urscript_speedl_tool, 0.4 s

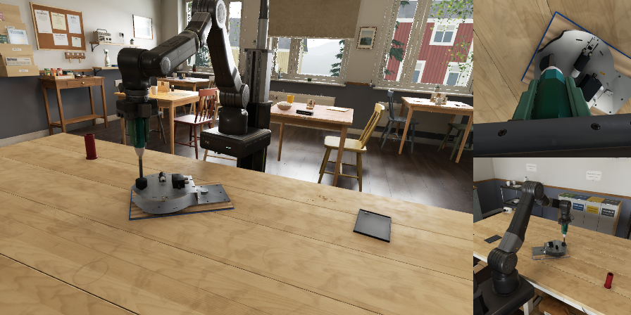R -284 258 839, -2 100 2, 63 0 78, 31. Base. Camera 1227, 2 34 94, 100 -5 0

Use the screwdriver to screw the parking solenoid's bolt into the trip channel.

speedl(in_tool([0.000, 0.001, 0.005, 0.00, 0.00, 0.00]), a=5)
rq_move(254)
set_base([0.000, 0.000, 0.000])
